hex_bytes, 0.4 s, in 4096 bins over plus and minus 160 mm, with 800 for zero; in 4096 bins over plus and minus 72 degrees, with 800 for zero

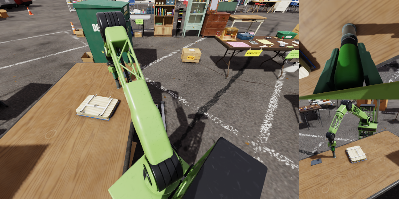R -343 660 982, 0 100 0, 36 0 93, 33. Base. Camera 790, 0 71 71, 100 0 0

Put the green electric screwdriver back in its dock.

7FE807821800800800FEE800800800
